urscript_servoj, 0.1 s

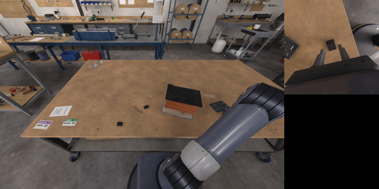R joints 55 52 69 0 59 -134, 368 -444 51, 0 1 -100, -98 19 0, 45. Torso joints 430. Base. Head 0 45. Camera 22 152 698, 70 0 -71, 0 -100 0
servoj([0.9663, 0.9057, 1.2070, 0.0047, 1.0324, -2.3455])
rq_move(151)
set_torso([0.430])
set_base([0.000, 0.000, 0.0000])
set_head([-0.0005, 0.7924])

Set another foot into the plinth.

servoj([0.9624, 0.9265, 1.2156, 0.0003, 0.9984, -2.3465])
set_base([0.000, 0.000, -0.0001])
